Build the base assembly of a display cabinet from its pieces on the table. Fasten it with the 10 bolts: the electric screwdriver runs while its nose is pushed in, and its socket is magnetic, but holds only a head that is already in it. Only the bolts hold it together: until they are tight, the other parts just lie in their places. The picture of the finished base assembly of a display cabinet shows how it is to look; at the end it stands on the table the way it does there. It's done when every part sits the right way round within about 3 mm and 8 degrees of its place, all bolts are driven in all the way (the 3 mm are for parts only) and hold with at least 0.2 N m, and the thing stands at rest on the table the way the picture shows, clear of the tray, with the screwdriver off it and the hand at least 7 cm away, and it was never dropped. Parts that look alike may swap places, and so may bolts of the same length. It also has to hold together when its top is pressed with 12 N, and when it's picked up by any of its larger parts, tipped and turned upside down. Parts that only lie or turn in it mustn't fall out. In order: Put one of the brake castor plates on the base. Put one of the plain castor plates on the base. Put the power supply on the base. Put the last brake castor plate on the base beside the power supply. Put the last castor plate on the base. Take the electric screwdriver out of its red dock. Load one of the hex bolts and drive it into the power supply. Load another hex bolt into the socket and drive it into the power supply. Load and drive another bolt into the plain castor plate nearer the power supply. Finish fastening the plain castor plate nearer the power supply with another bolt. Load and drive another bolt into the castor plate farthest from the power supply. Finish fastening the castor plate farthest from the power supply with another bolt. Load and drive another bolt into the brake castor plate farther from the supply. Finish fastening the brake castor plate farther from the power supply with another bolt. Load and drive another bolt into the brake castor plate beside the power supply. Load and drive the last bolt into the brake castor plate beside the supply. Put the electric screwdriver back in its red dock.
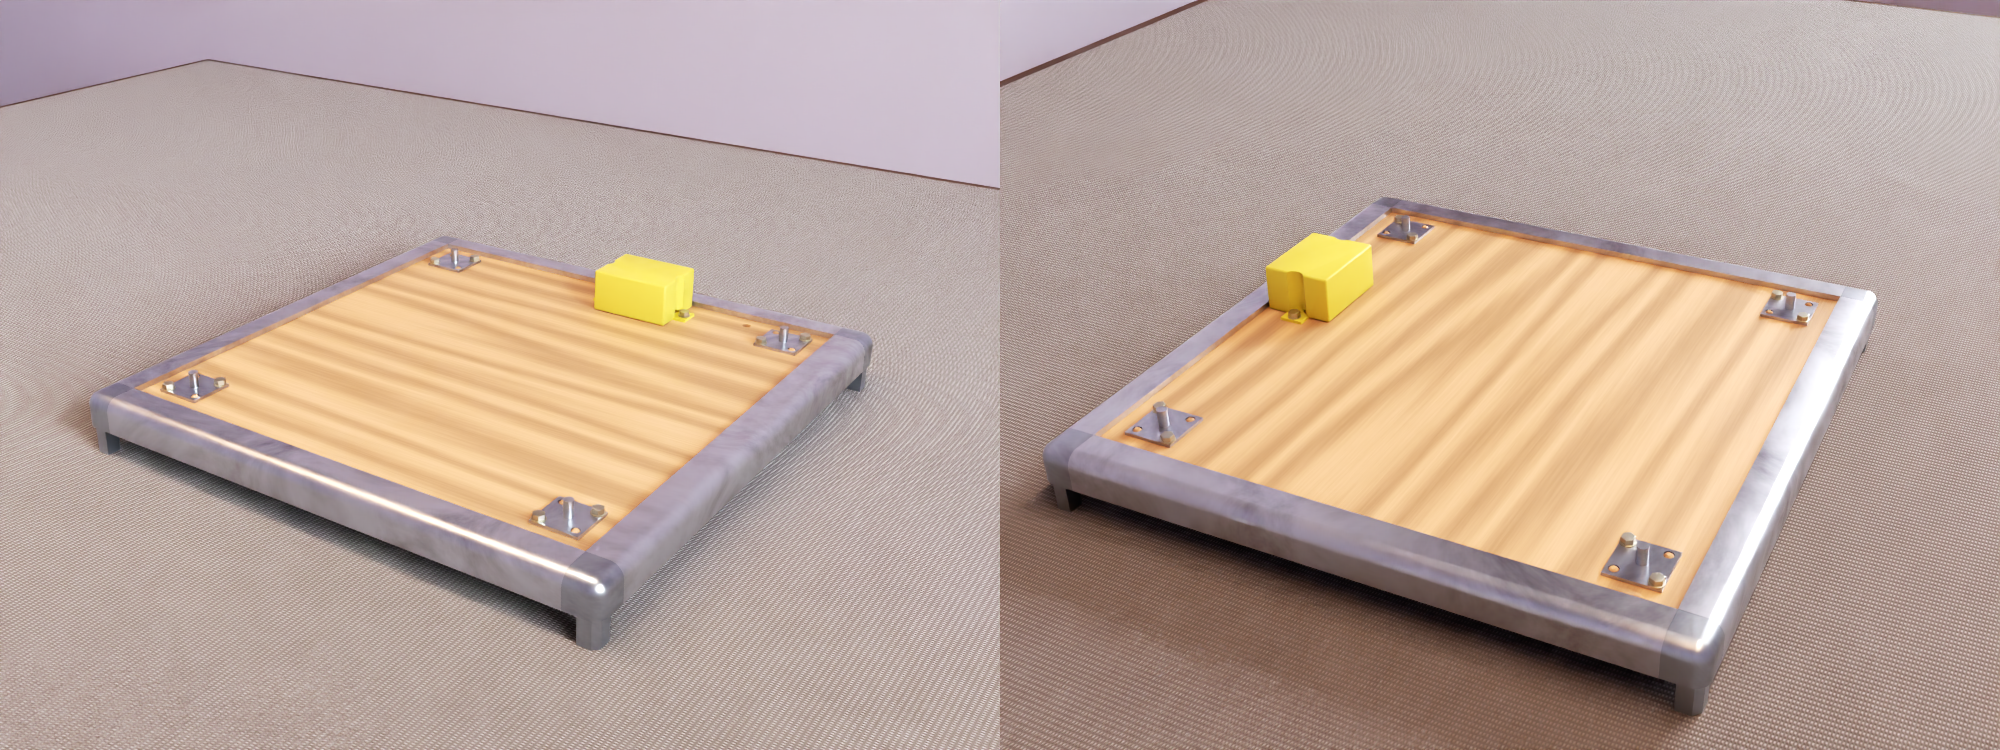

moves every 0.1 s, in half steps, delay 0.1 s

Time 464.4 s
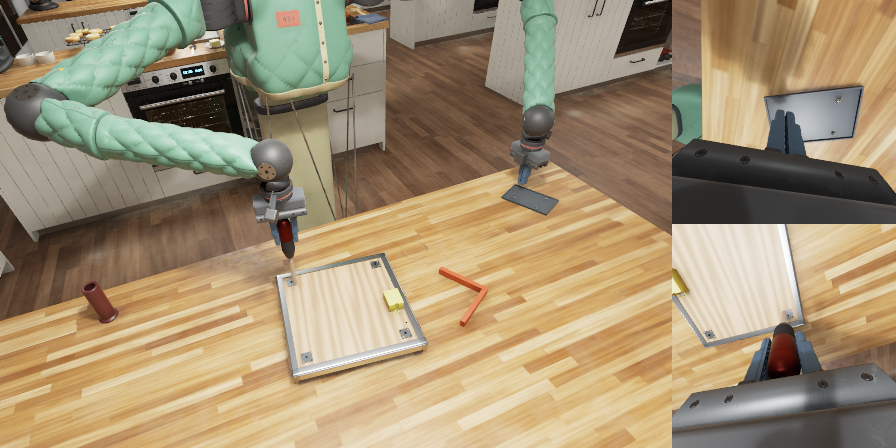C539 R461665430499600501402500479032e339584451 L640702532499600500545500411001e651573635

hold
hold
hold
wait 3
Re502572517
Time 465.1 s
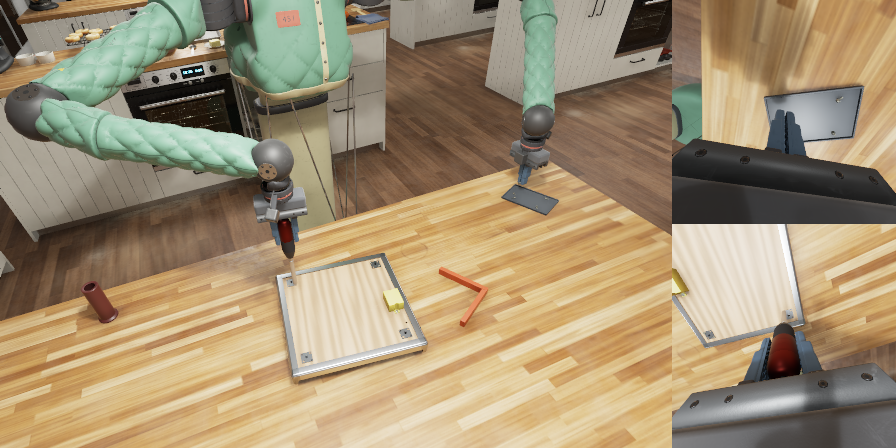C539 R461665430499600500402499479032e339584451 L640702532499600500545500411001e651573635

hold
hold
hold
hold
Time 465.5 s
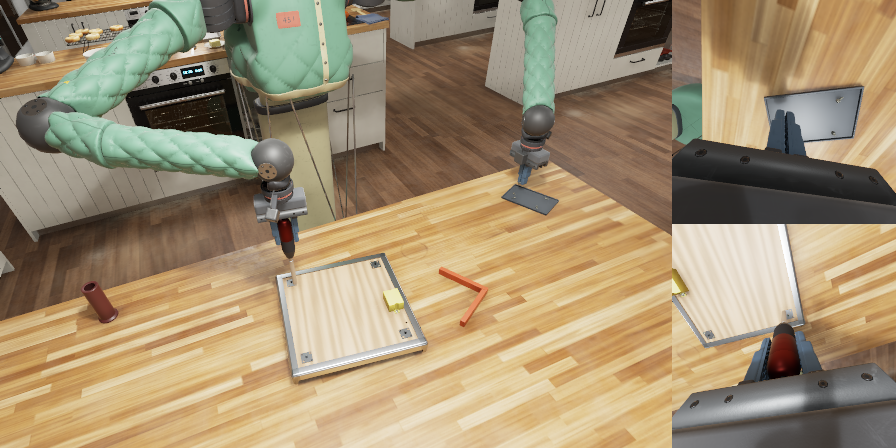C539 R461665430499600500402500479032e338593454 L640702532499600500545500411001e651573635

hold
hold
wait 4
R499500501
R499502501
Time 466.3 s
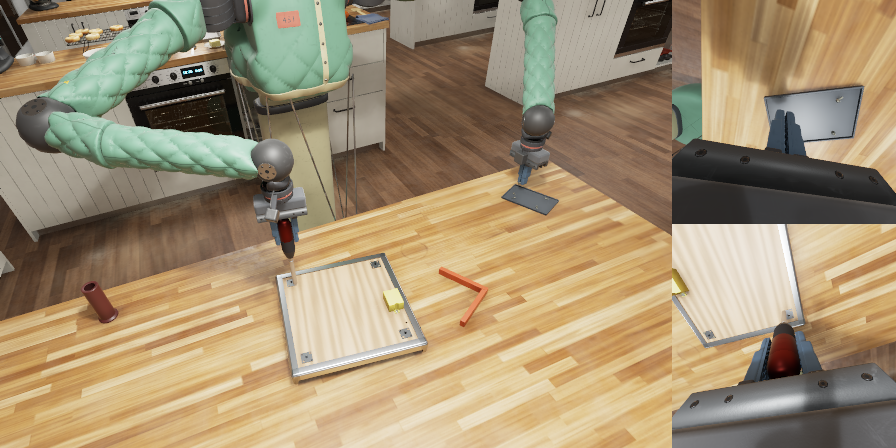C539 R461665430499600500402500479032e338593454 L640702532499600500545500410001e651573635

R499504501
hold
R497504503
hold
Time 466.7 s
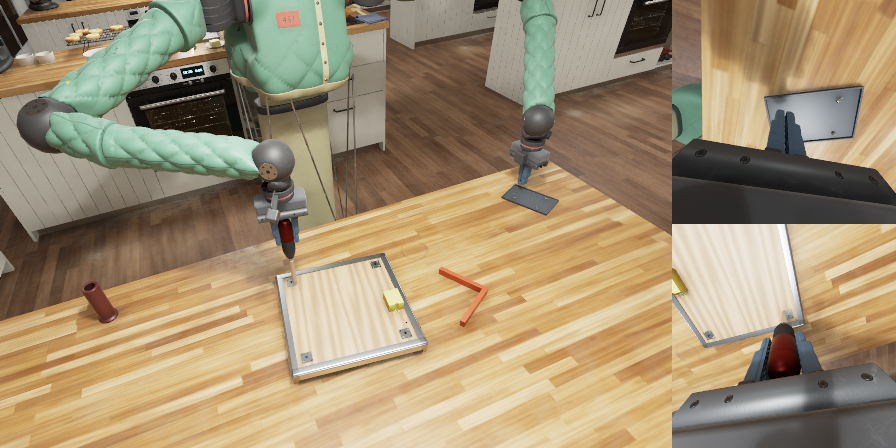C539 R461665430499600500402499479032e338593454 L640702532499600500545500410001e651573635

R497504503
R497504503
R496506501
hold
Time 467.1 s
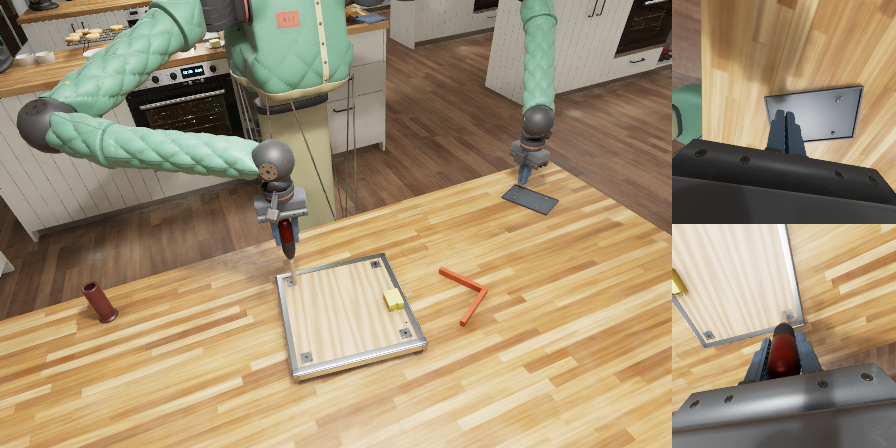C539 R461665430499600500402499479032e338593454 L640702532499600500545500411001e651573635

hold
R499504501
hold
R497504503
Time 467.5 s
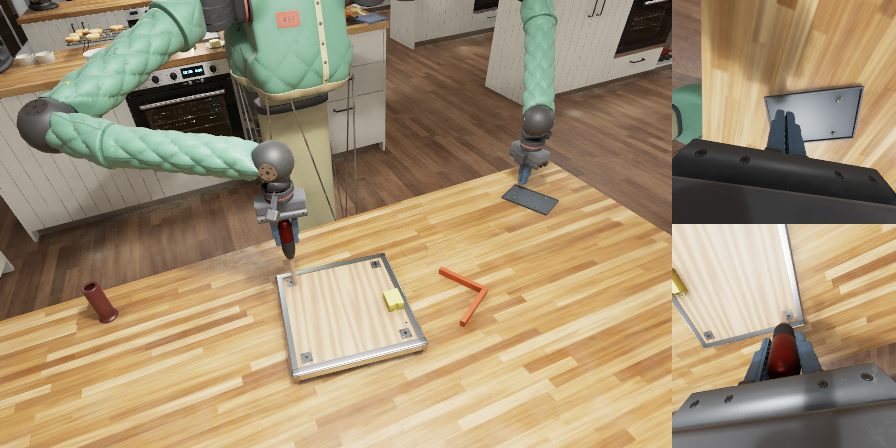C539 R461666430499600500402499479032e338593454 L640702532499600500545500411001e651573635

R496506504
hold
R496504501
hold
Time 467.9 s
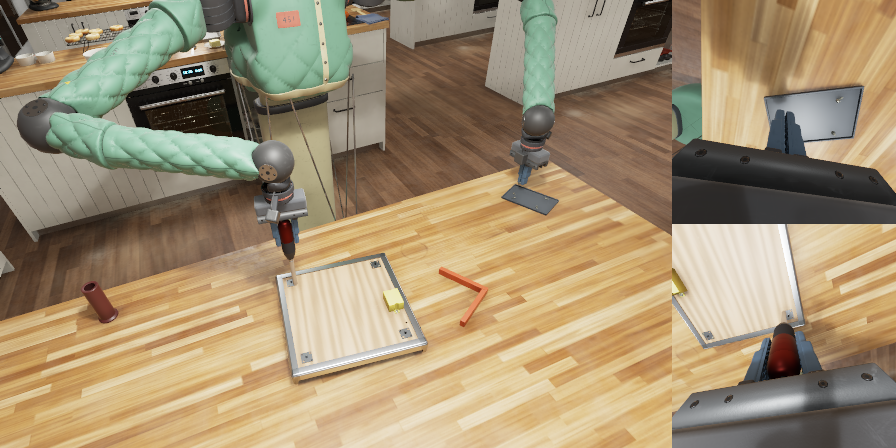C539 R461666430499600500402499479032e338594454 L640702532499600500545500410001e651573635

hold
R497506503
hold
hold
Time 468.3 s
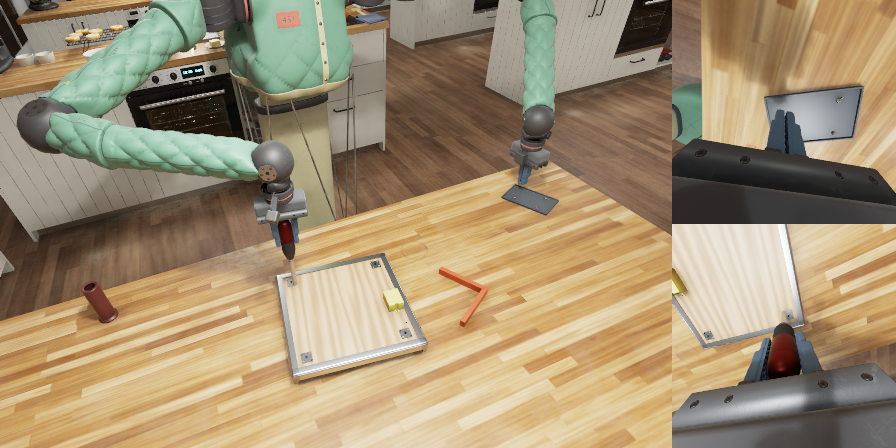C539 R461666430499600500402499479032e338594454 L640702532499600500545500411001e651573635

hold
hold
R497506503
hold
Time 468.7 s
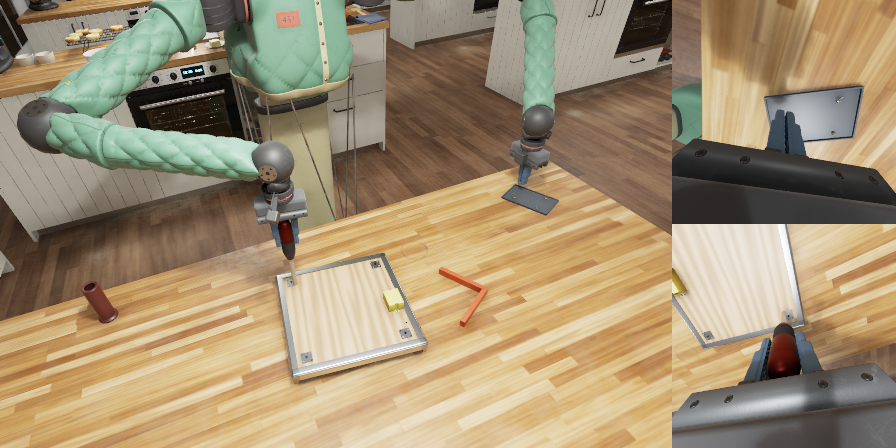C539 R461666430499600500402499479032e338594454 L640702532499600500545500410001e651573635

hold
hold
hold
hold
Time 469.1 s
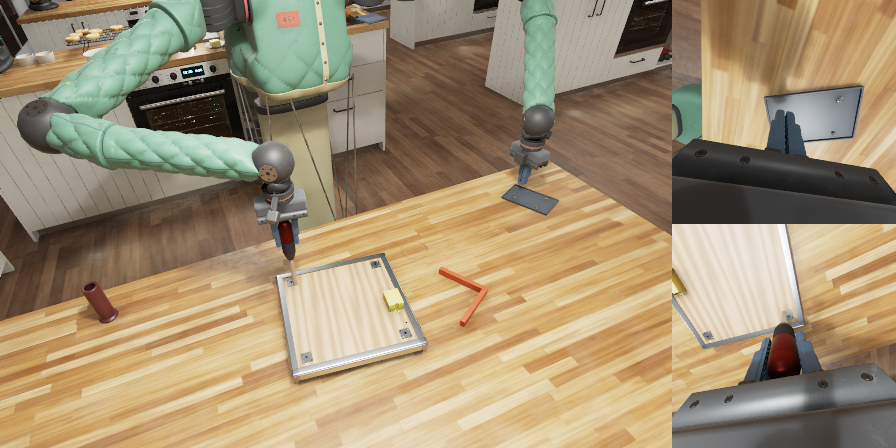C539 R461666430499600500402499479032e338594454 L640702532499600500545500411001e651573635

R499506501
hold
R497504503
hold
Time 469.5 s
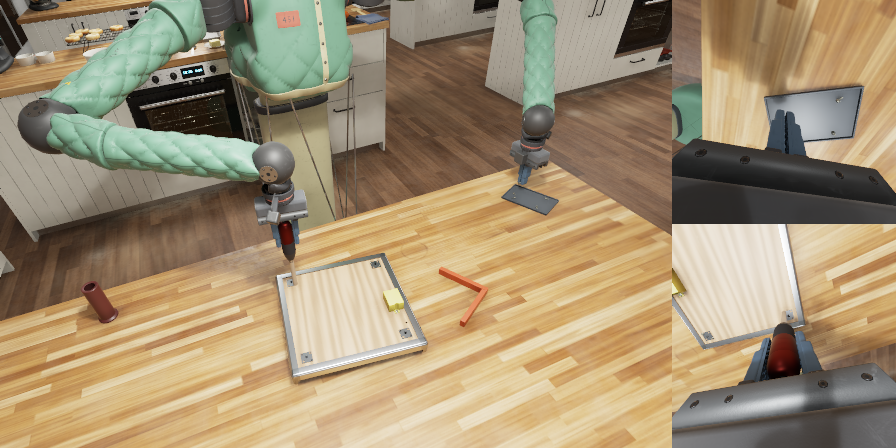C539 R461666430499600500402499479033e338594454 L640702532499600500545500411001e651573635

R497506503
hold
hold
hold
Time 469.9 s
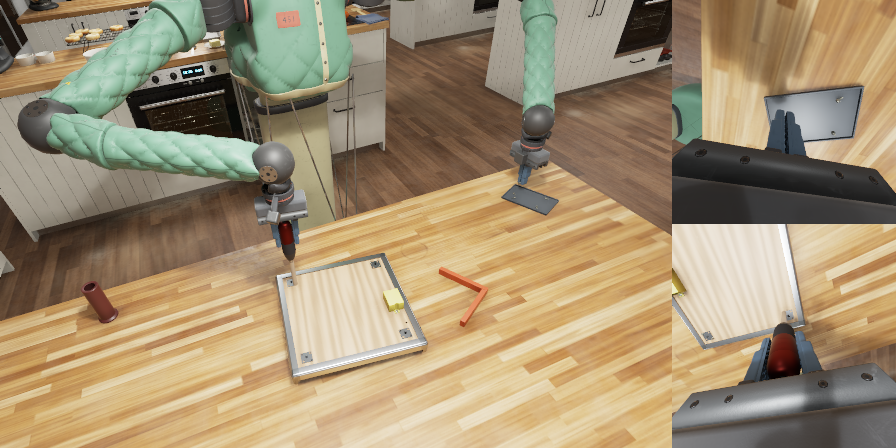C539 R461667430499600500402499479033e338594454 L640702532499600500545500411001e651573635

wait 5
Re505572523
hold
hold
hold
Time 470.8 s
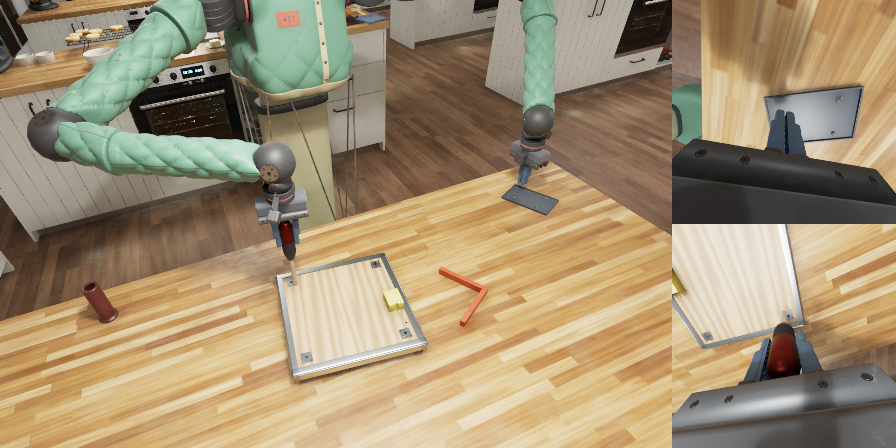C539 R461666430499600500402499479033e338602457 L640702532499600500545500411001e651573635

hold
hold
hold
hold
hold
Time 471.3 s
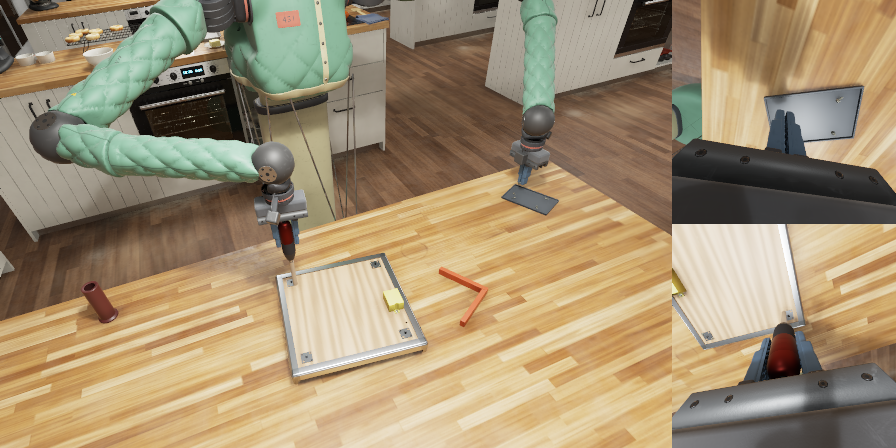C539 R461667430499600500402499479033e338602457 L640702532499600500545500410001e651573635

hold
R497502503
R499496501
R500490500
R499486501
R499486501
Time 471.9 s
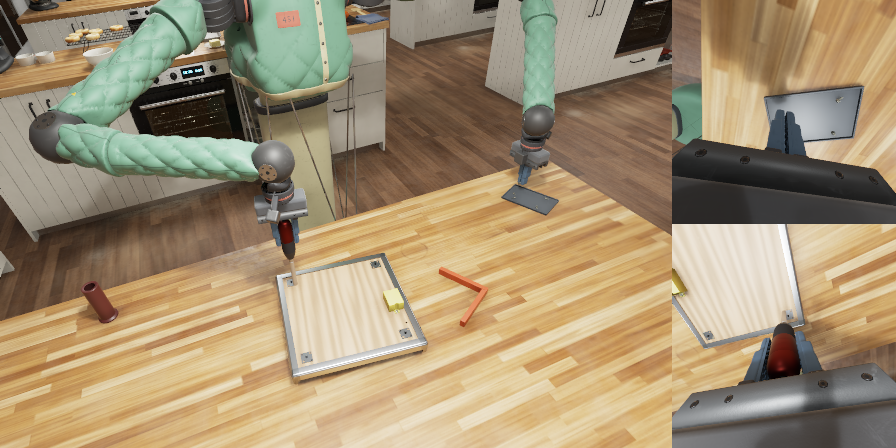C539 R461665430499600500402499479033e338602457 L640702532499600500545500411001e651573635

R497484503
hold
hold
hold
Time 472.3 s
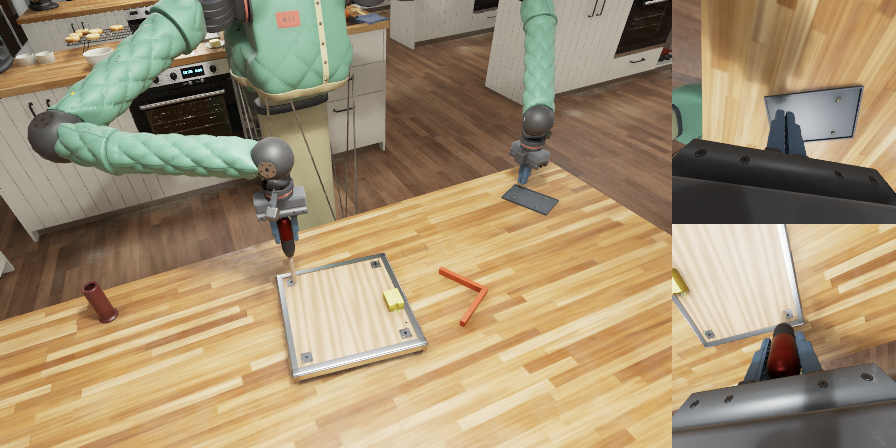C539 R461664430499600500402499479033e338601457 L640702532499600500545500411001e651573635

hold
hold
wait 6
R499494501 L499494501
R499476501 L497482500
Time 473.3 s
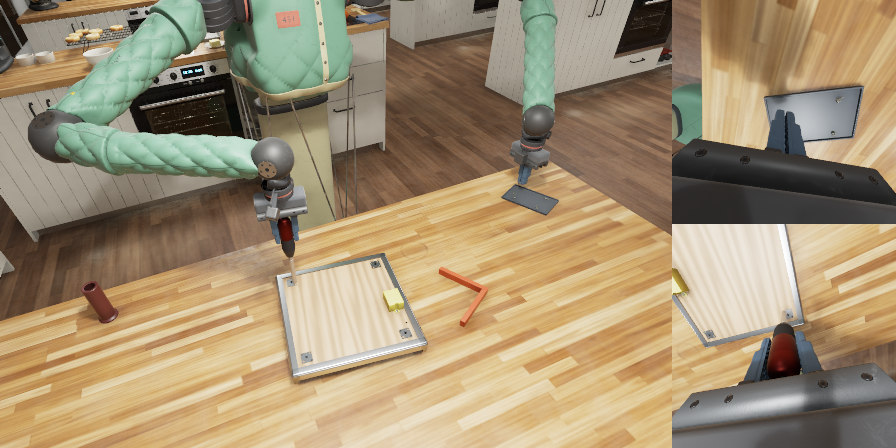C539 R461664430499600500402499479033e338601457 L640702532499600500545500411001e651573635

R503454503 L492468497501500501500
R521438513499504499500 L465462478501502504500
R542434526500506500500 L436464459504504507500e508506451
R563442534500512500500 L414474444510508516500
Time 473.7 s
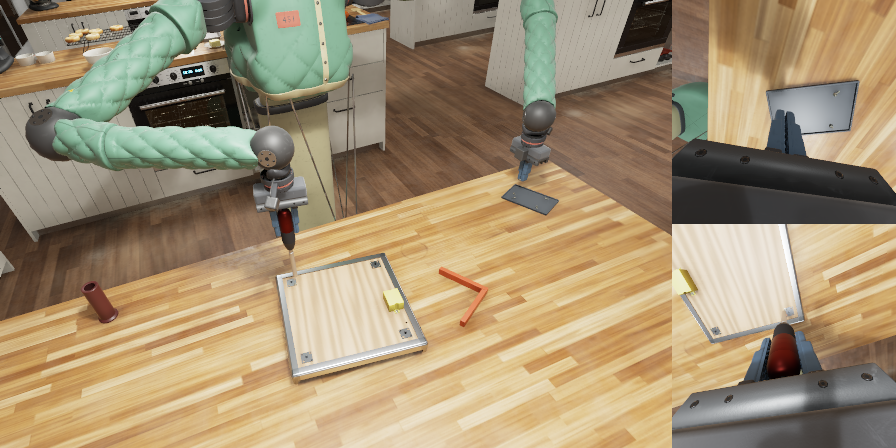C539 R464655432500600500402499481033e341599454 L635696529497600501544502410001e651572633

R574458534500518500500 L409484440512514524500
R577470537500524500500 L405492441513518534500
R580474540500530500500 L401490440513522540500
R577480543501532499500 L402488444512524541500e497532398
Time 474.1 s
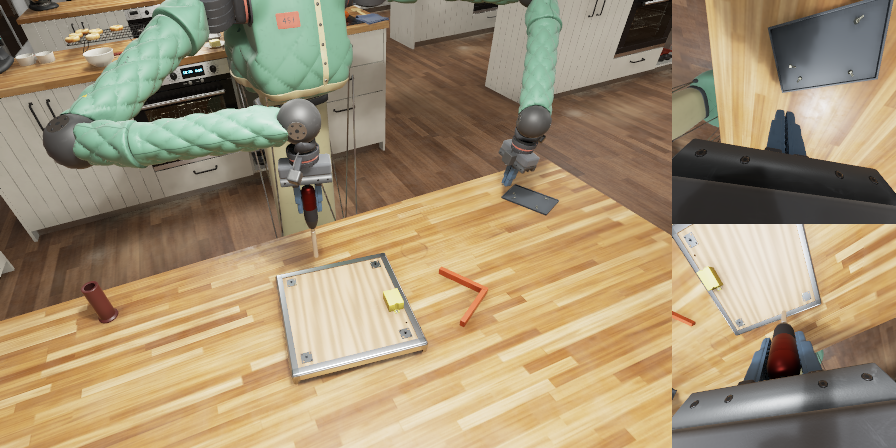C539 R480647439499600500400499495033e357602447 L616694517479597511532518407001e652578616

R578482544501532499500 L398486443509524544500
R578482541499530499500 L398486443507524545500
R581482539499532499500 L398486440506526547500
R584480539500532500500 L402484441503526550500e478552399
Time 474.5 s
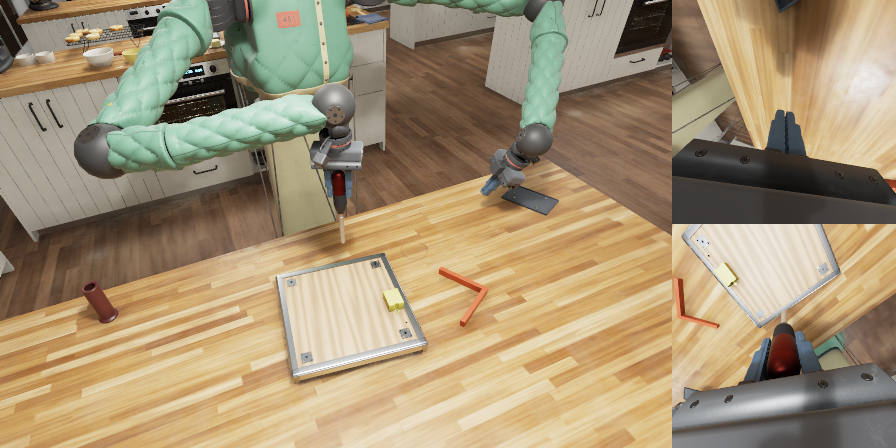C539 R498644448499600500402499519033e376606443 L595692504452584524506530405001e650586597

R583478540500532500500e597482474 L405484444499524551500
R582478546499532499500 L405484444497524552500
R578474544499532499500e591464477 L405480444496524554500
R575482544501530499500e590466481 L406482443493522554500
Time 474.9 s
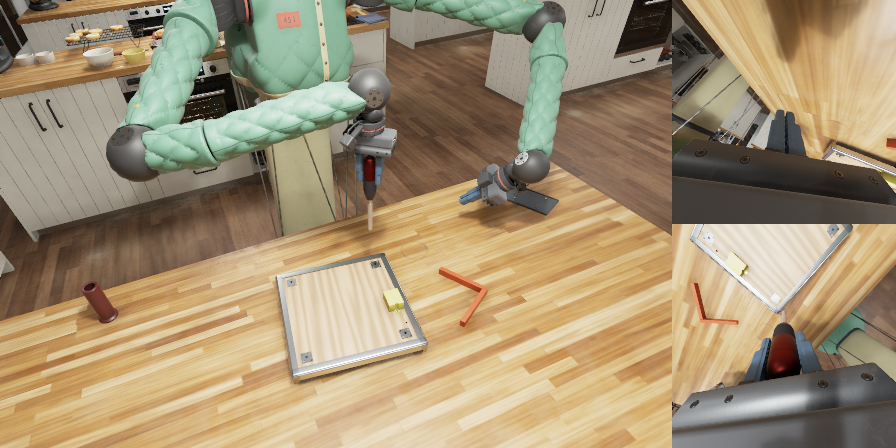C539 R516640456499600500409499541033e395603439 L576689492430562535478527406001e644596580

R578474539500530497500 L407478437492522555500
R580478540500528500500 L412482440492518549500
R583482543500526500500e600484498 L416488444492514544500
R580486540500520500500e595462495 L436490459492510532500
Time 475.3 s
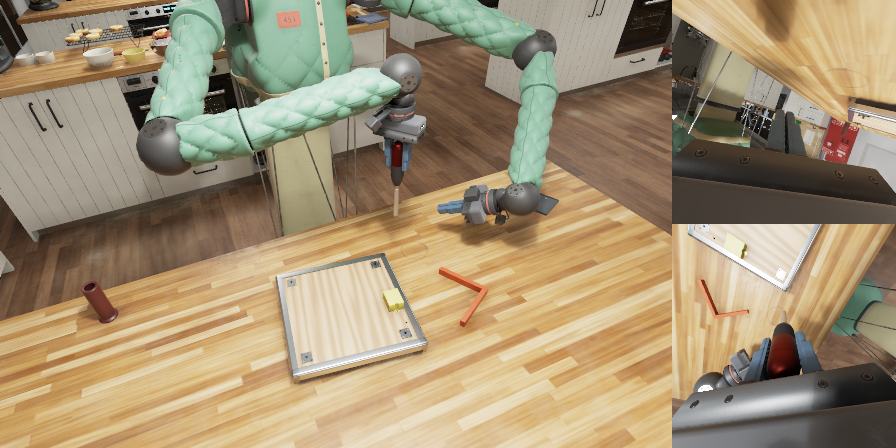C539 R533637465499600501420499560033e415598437 L557685479417535544457509410001e633611563

R571492537499514499500 L454490472495506521500
R547508529 L475492485
R519522515
R501516504
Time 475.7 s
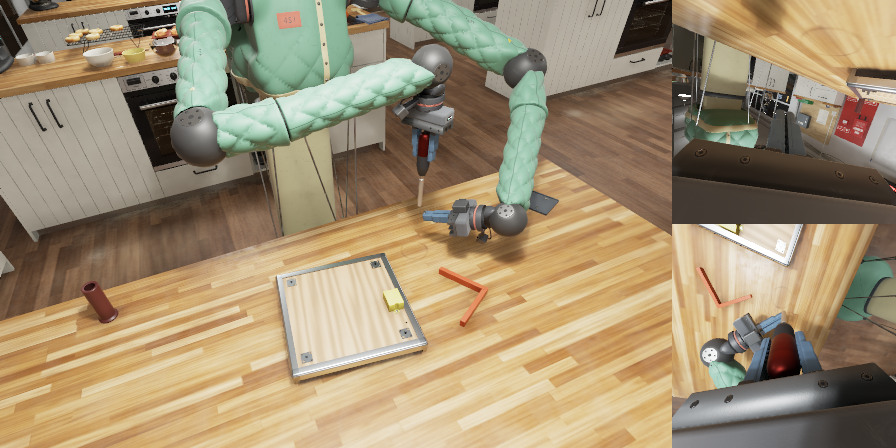C539 R547638471499600500426499567033e426596437 L549684473415525546452500412001e629615559

R497502500 L496498501
R497496500
hold
hold
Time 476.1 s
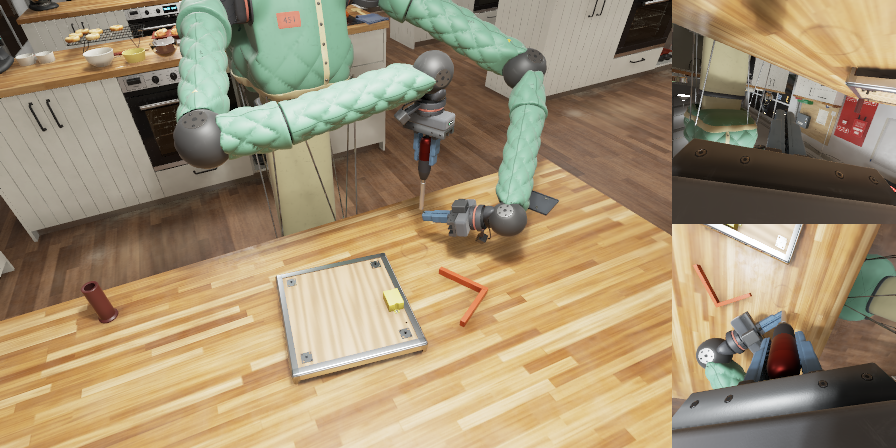C539 R547640471500600500425500567033e426597438 L549684473415525546453500412001e629615558

hold
hold
hold
hold
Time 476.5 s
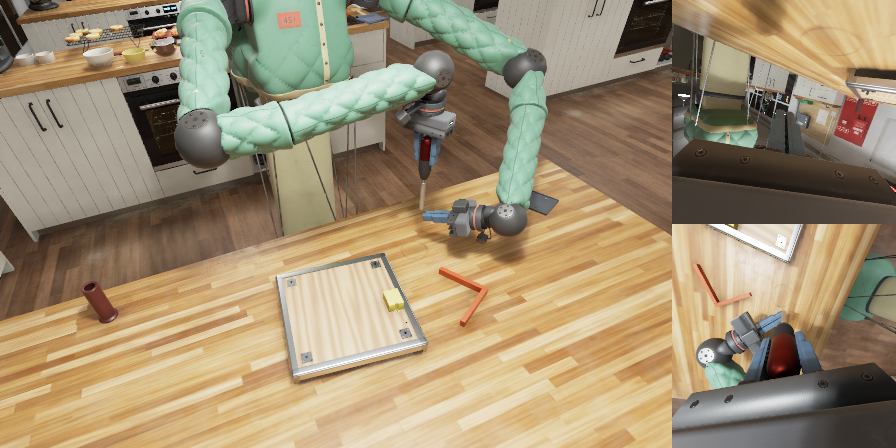C539 R547640471499600500425500567033e426597438 L549684473415525546453501412001e629615559

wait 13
R500498503
R505504509
R511510512501500499500
R510512510
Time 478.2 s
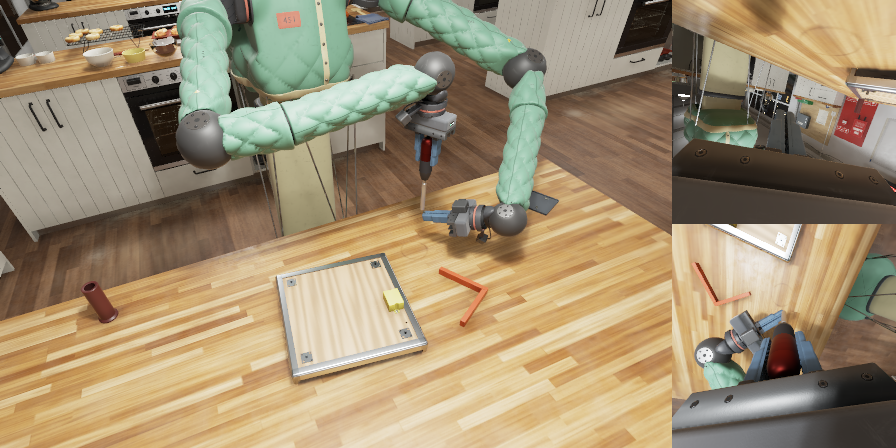C539 R549641472500600501425499567033e428598438 L549684473415525546453501412001e629615559

R506510506
hold
hold
hold
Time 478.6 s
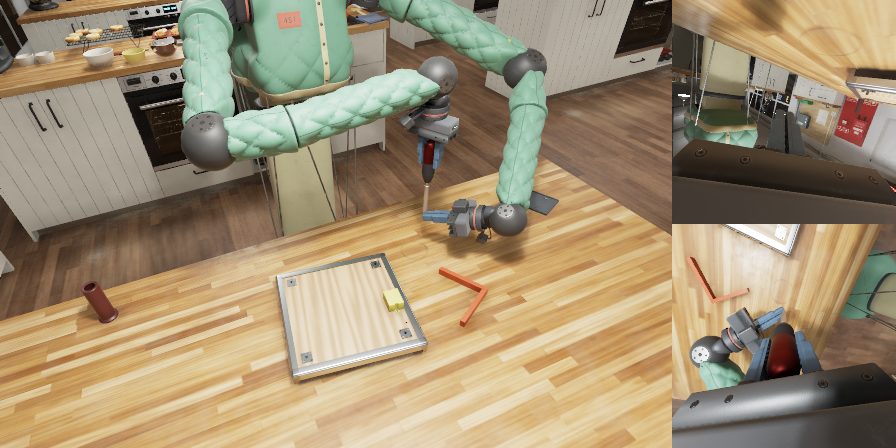C539 R550643473500600501425499567033e429599439 L549684473415525546453501412001e629615559

hold
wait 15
R496496501500496500500
R496500501500482500500
R496502501500468500500
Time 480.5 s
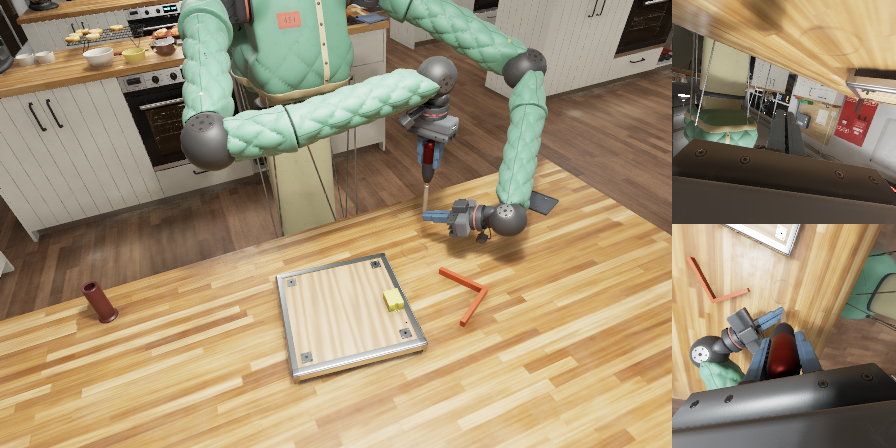C539 R549643473500600501424499565033e428599439 L549684473415525546453501412001e629615559

R496500501500462500500
R499498501500462500500
R499498501500462500500
R500498503499462499500
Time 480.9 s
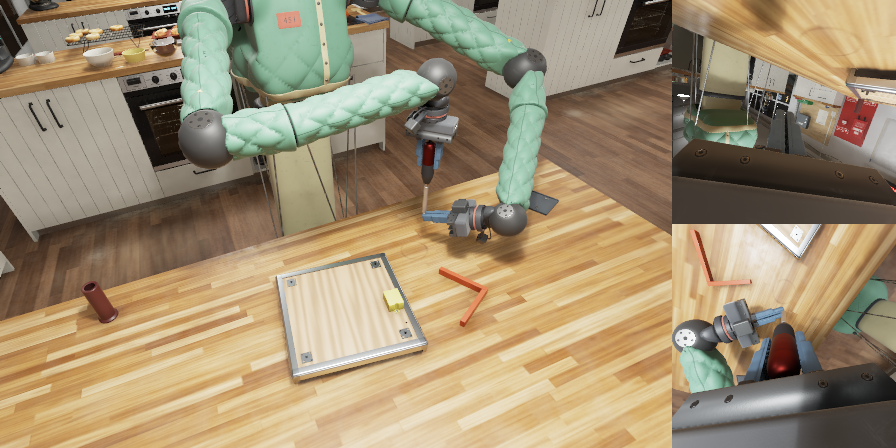C539 R549644473499600501409499541033e429596438 L549684473415525546453501412001e629615559

R497498503499462499500
R497496503499462499500
R496496501500462500500
R496498501500462500500
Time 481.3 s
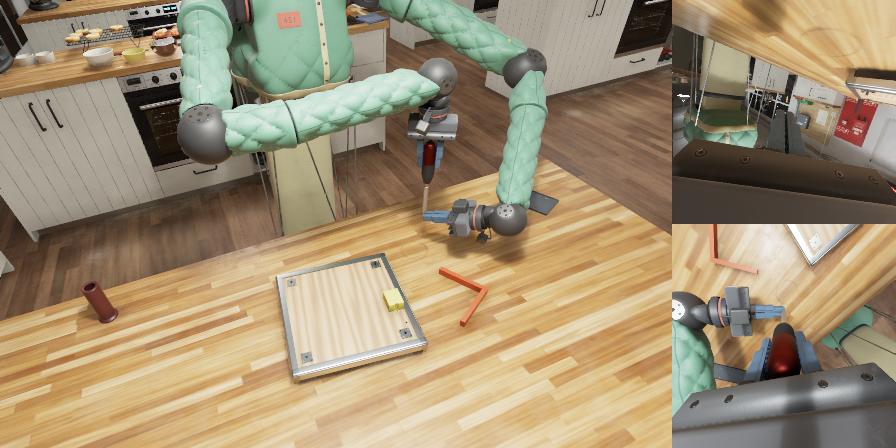C539 R549644473499600501401499514033e429593437 L549684473415525546453501412001e629615559

R496498501500462500500
R497496500500460500500
R499496501500460500500 L499494501
R499498501500462500500
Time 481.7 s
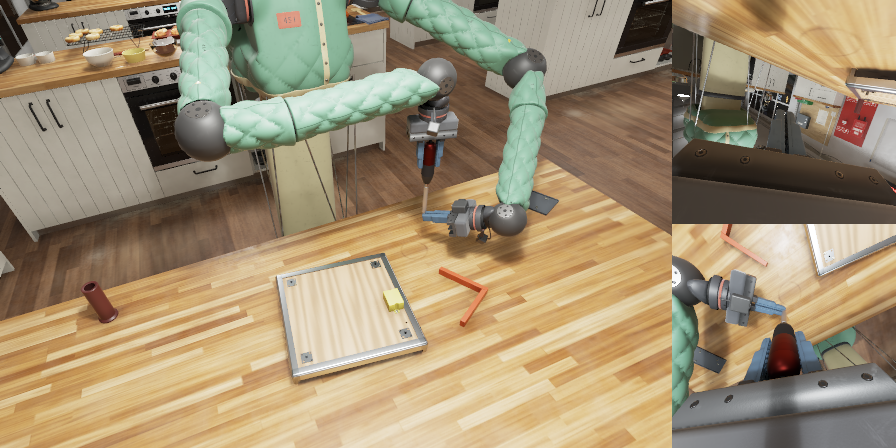C539 R549644473499600501401500485033e429591436 L549684473415525546453500412001e629615559

R498498504500462500500
R499496501500462500500
R497496503500462500500
R497496503500462500500
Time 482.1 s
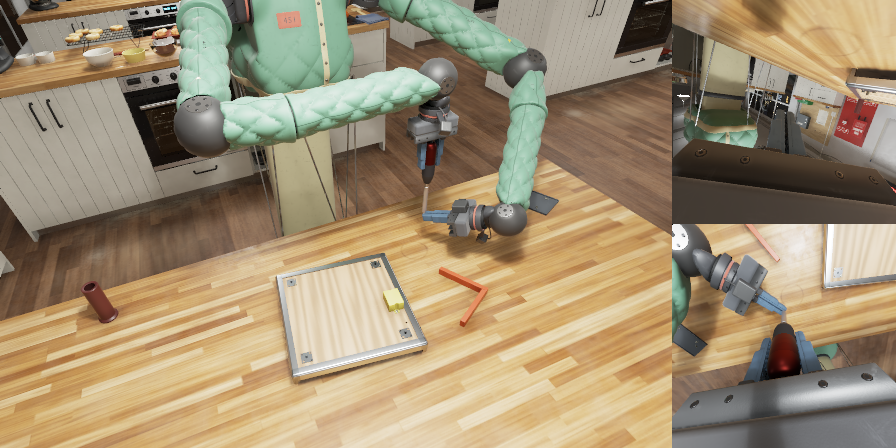C539 R550644473499600501409499458033e429588436 L549684473415525546453500412001e629615559

R497496503500462500500
R499496501500462500500
R499496501500462500500
R497494503500462500500
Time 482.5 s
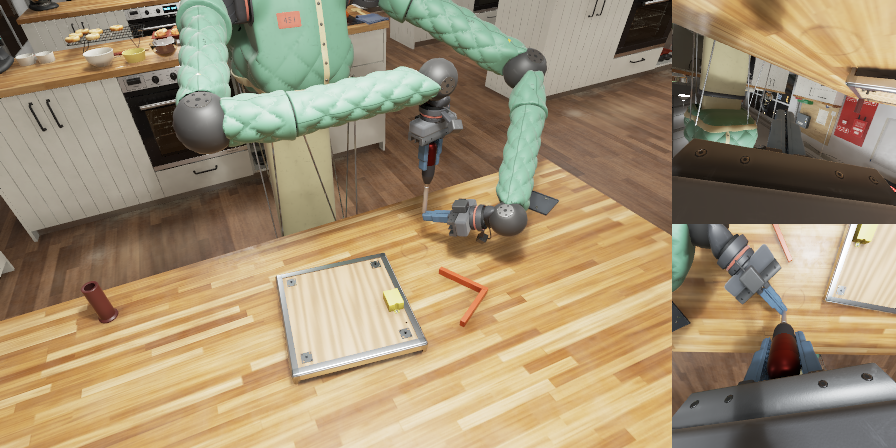C539 R550644473499600500424499435033e430586435 L549684473415525546453500412001e629615559

R497496503500462500500
R497496503500462500500
R496498501500462500500
R496498501500466500500
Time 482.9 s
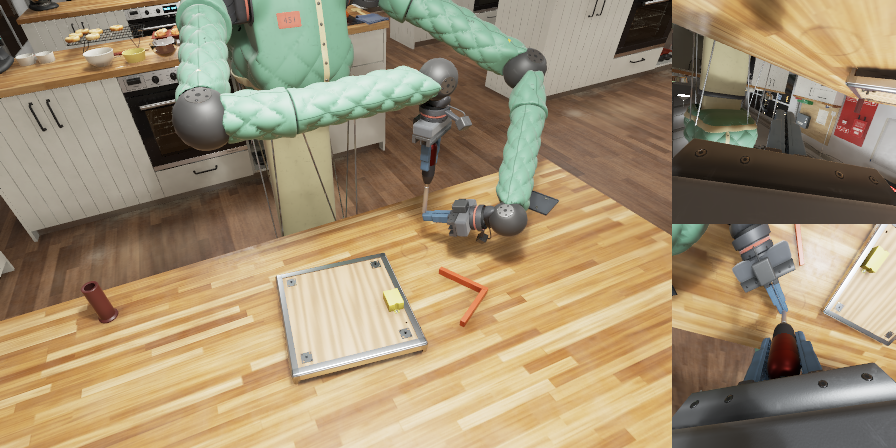C539 R550644473499600500445499416033e430584435 L549684473415525546453500412001e629615559

R497496500500480500500
R499496501
hold
hold
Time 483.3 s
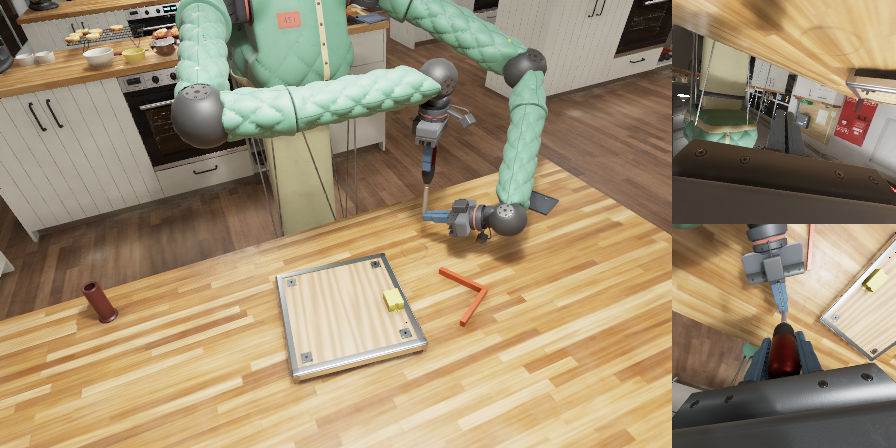C539 R550645473499600500456499410033e430583435 L549684473415525546453500412001e629615559

Re506478497
hold
hold
hold
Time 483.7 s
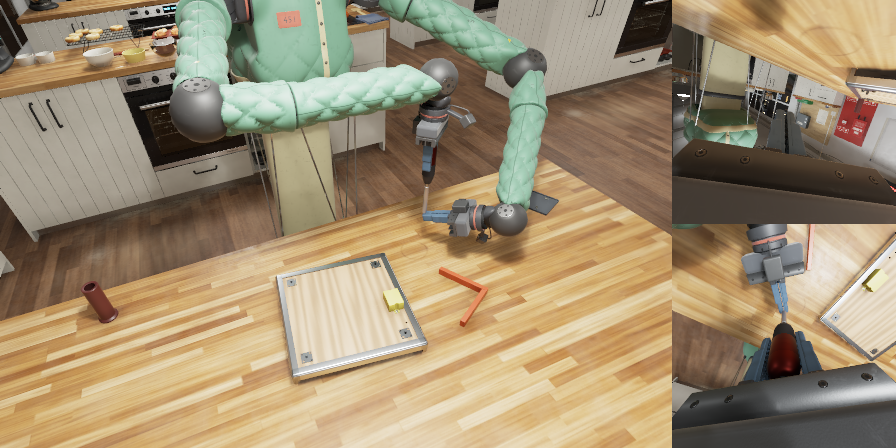C539 R550645473499600500456499410033e430580434 L549684473415525546453500412001e629615559

hold
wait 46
L497498503500500500514
L497498503500500500510
hold
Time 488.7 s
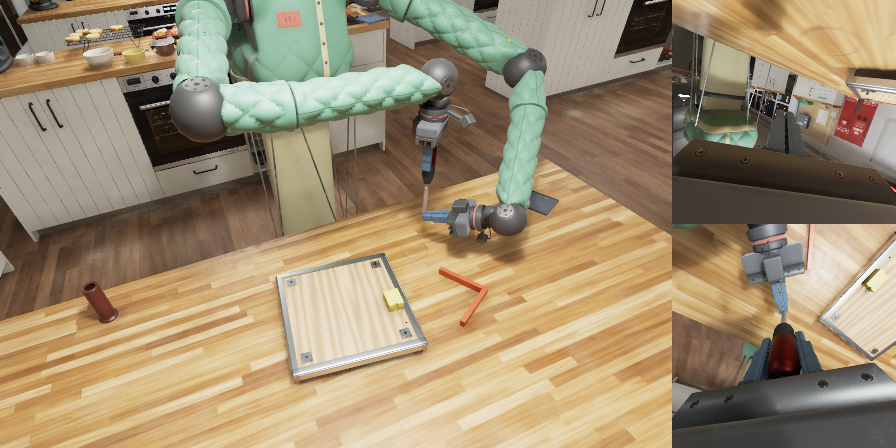C539 R550645473499600500456499410033e430580434 L549684473415525546453500412012e629615559

hold
L497496500
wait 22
R496492501 L503496500
R496482501 L517492492
R486474497 L537488487
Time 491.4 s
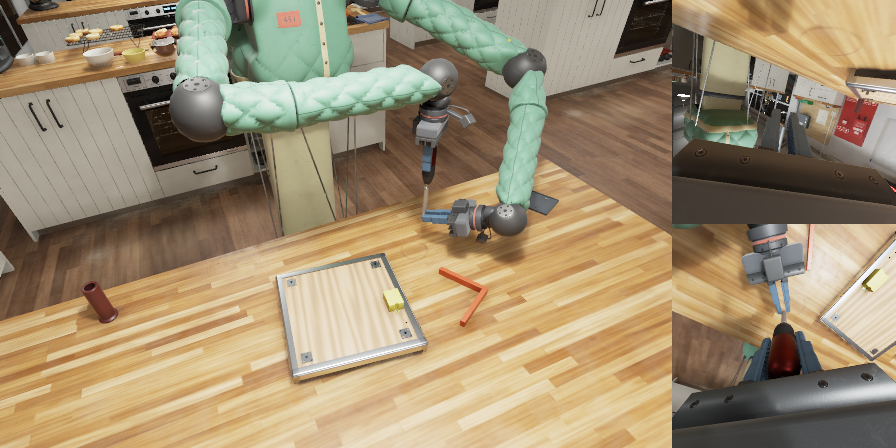C539 R550644473499600500456499410033e430579434 L550684473415525546453500412011e629615558

R458474485500504500500 L558488494497500497500e503486492
R427480473500508500500 L576492510492500491500
R409490465501516499500 L580500531483502483500
R402498461501524499500 L581508550474502475503
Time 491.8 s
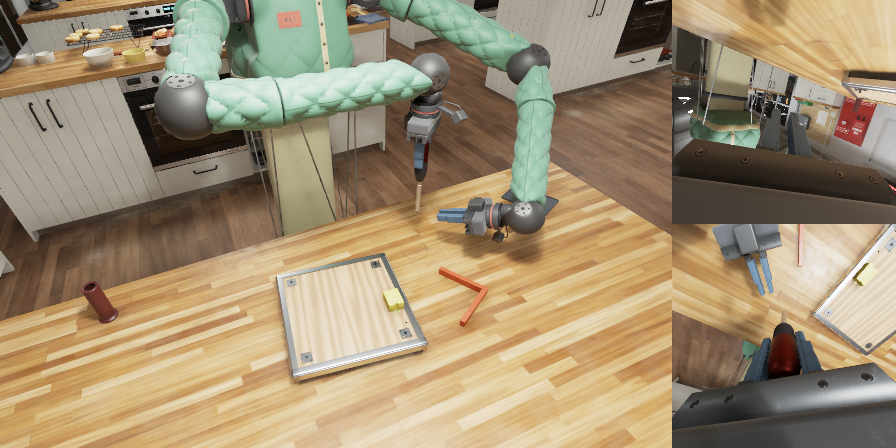C539 R540640469499600500453499412033e416578432 L563683473416530545453499412011e634610563

R400504460500528500500 L581514561468506470500e542454562
R405506461499530501500 L581516561465508464500
R403510457500534500500 L584516561464512462496
R402510458500534500500 L582516565464514462500
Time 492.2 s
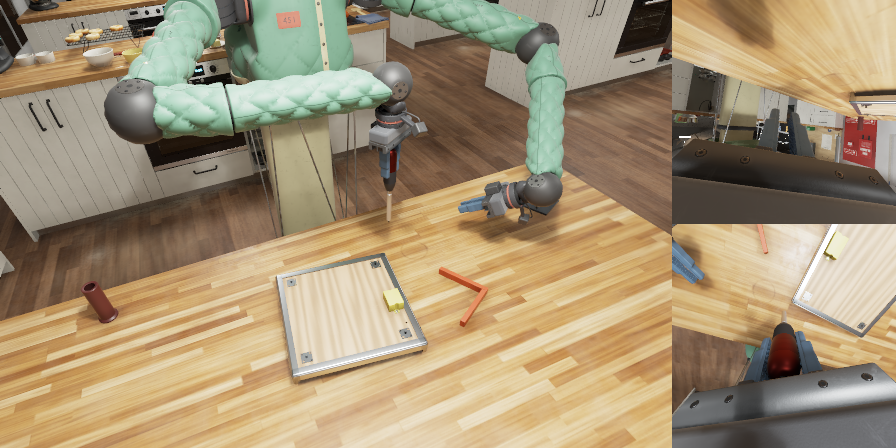C539 R519642460499600500435499424033e393579433 L581687485428559538447490416014e644599581

R399510458500532500500 L582516565464516462500
R398508460500532500500 L583514564464518462500e525456576
R399508461500532500500e405500522 L581510561465522464500
R399508461500532500500 L582510560467526462500
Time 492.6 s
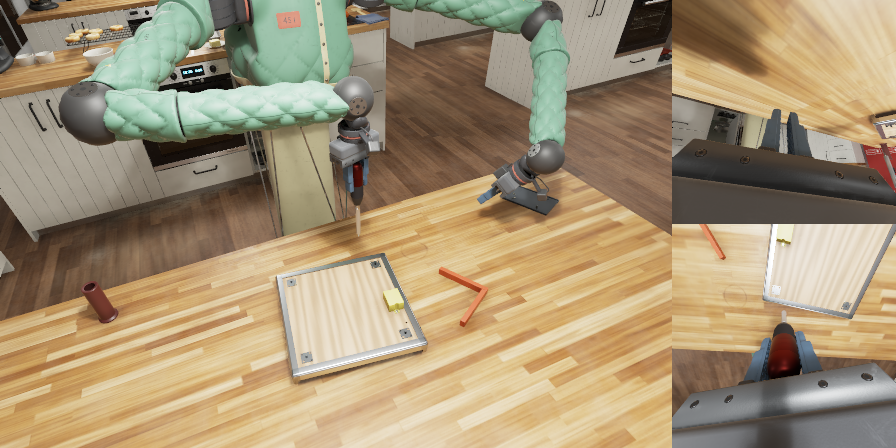C539 R498645451500600500419500442033e370579437 L599691498452583526434485427010e650588600

R400508460500534500500 L584510561468528461500
R399508458500534500500 L586510564470530463500
R402508461500532500500 L582508563472530465500e504468571
R402510461500530500500 L581510561475530466500
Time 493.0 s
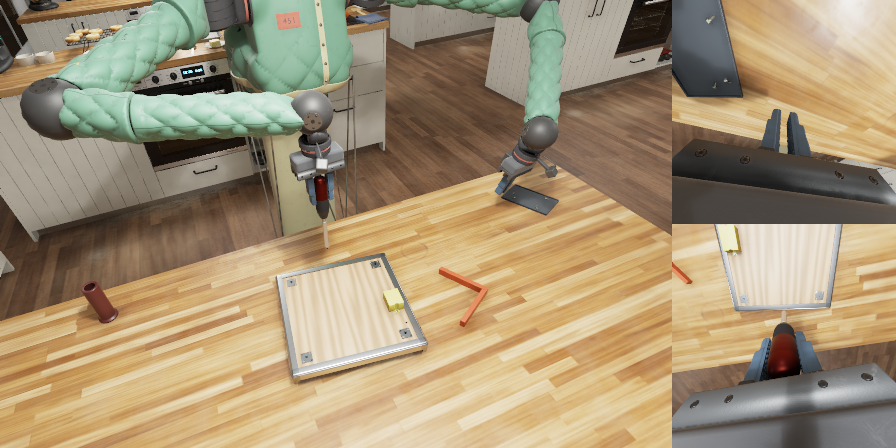C539 R478647442500600500407500463033e349579445 L617693511480597512417490445010e652581619

R402514461500524500500e424492539 L576512560481524471500
R409516463500516500500 L567518555488518481500
R436522473500510500500 L543526536493510490500
R464526485 L518532519
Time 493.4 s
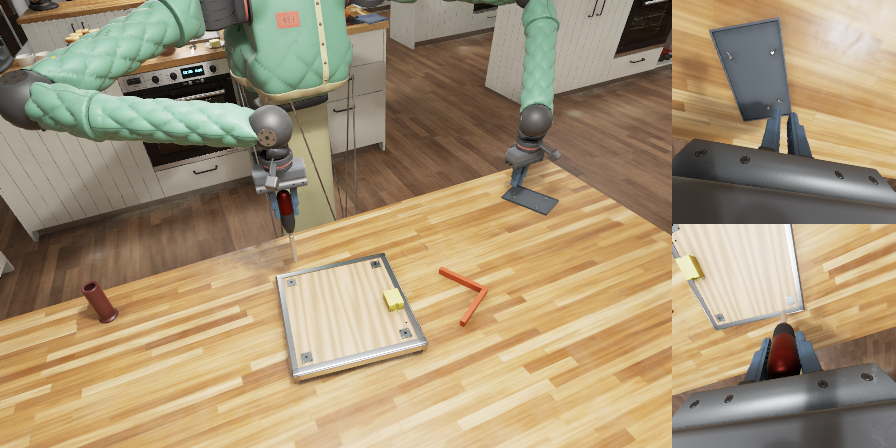C539 R458651434500600500402500479033e333577453 L632697523499600502408499460010e651576631

R486518494 L504522504
hold
hold
L496494504
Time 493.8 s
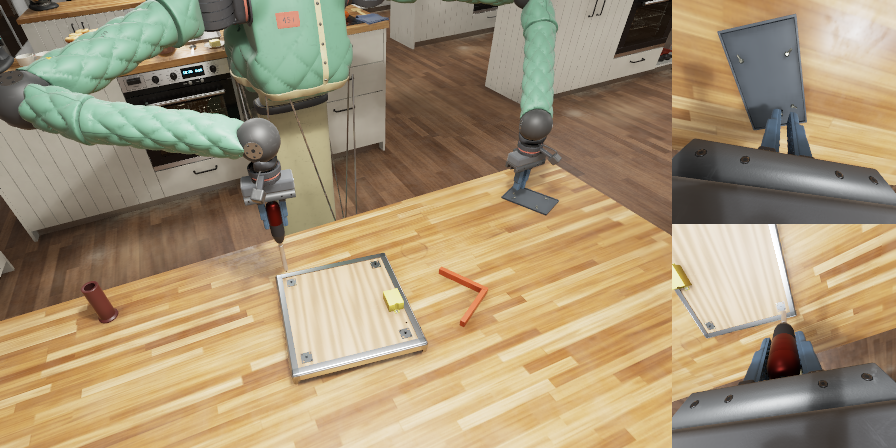C539 R456655433500600500402500479033e332578454 L634701524499600501408500461010e651577630

hold
hold
hold
hold
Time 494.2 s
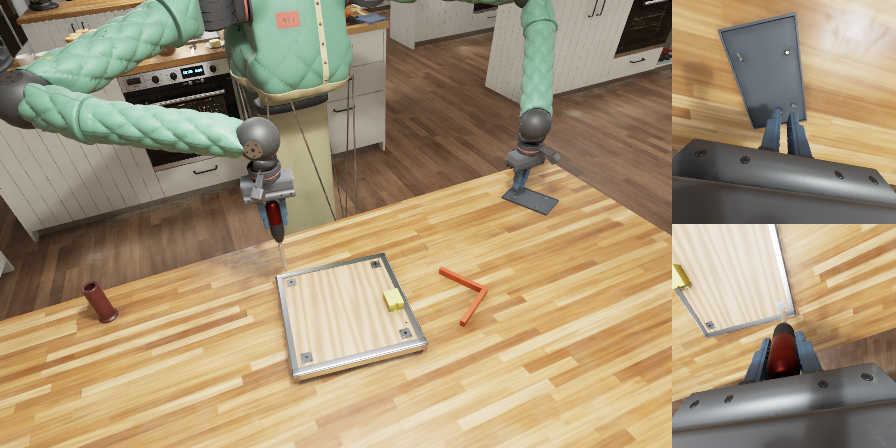C539 R456654433500600500402500479033e332578454 L634701525500600501408500461010e651577630

hold
hold
hold
hold
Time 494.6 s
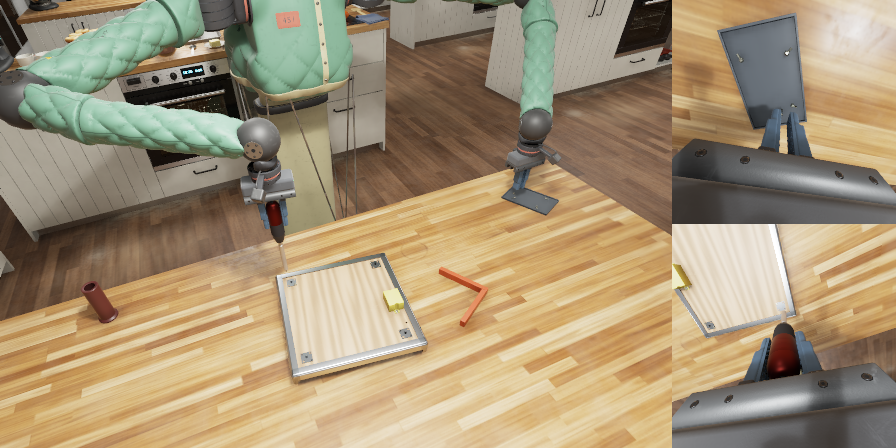C539 R456654433500600500402500479033e332578454 L634701524499600501408500461010e651577630

hold
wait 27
R497506503 L496506507
R496526504 L494524517500500497500
R496538504 L494536520
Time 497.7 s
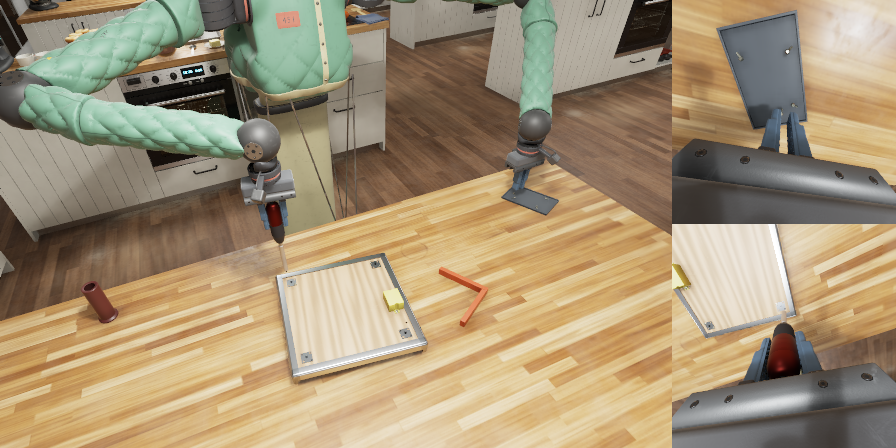C539 R456657433500600500402500479033e332579454 L633704526500600502408501461010e651578630

R497534503 L497536511
R497520500 L498524504
R499508501 L499510501
L500498500
